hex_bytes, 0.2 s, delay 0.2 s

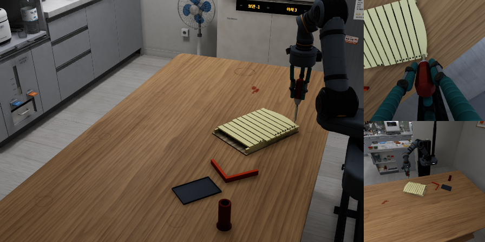R 461 767 1568, 1 100 2, 42 -2 91, 32. Base. Camera 945, -1 49 87, 100 2 0

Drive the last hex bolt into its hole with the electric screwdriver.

7FB802806800800800D87800800800
